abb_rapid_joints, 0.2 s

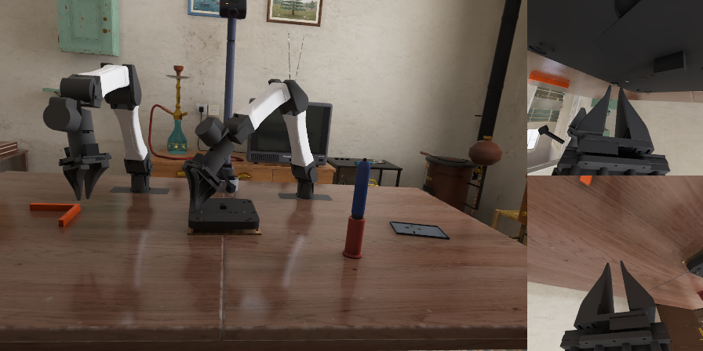R joints -7 27 74 68 78 -48, 471 -344 105, 22 19 -96, -68 74 -1, 18. L joints 50 22 101 13 90 0, 376 -80 58, 44 -53 -73, 77 64 0, 14. Camera 1360 -9 386, -97 11 -23, 10 99 7
T_ROB_R: MoveAbsJ [-6.5,27.1,73.6,67.6,77.9,-48.0], vmax, fine, tool0;
T_ROB_R: g_MoveTo 18.2;
T_ROB_L: MoveAbsJ [50.2,22.3,100.8,13.4,89.7,-0.1], vmax, fine, tool0;
T_ROB_L: g_MoveTo 14.3;

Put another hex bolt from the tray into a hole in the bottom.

T_ROB_L: MoveAbsJ [48.5,20.0,100.1,16.5,89.7,-1.5], vmax, fine, tool0;
